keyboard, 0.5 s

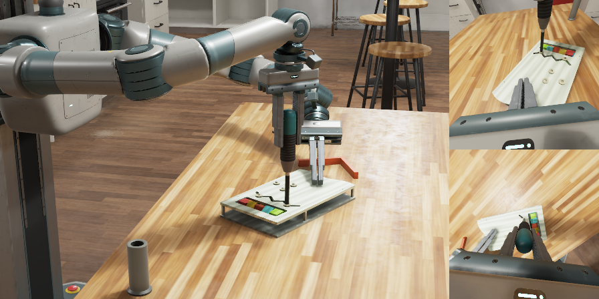R 137 522 1612, 0 100 0, -90 0 -43, 35. L 224 665 1739, -5 61 -79, -100 0 7, 4. Base. Camera 720, 0 32 95, 100 1 0

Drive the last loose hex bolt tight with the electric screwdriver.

R> f1 w1 x35 L> z3
